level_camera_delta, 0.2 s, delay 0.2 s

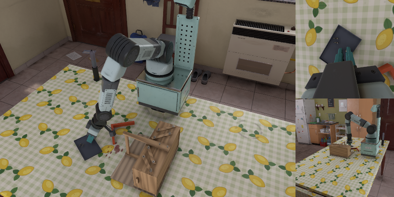R -311 939 798, -43 90 4, 22 6 97, 13. Camera 1735, -1 64 76, 100 2 0

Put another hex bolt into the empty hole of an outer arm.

R496499502509526508500
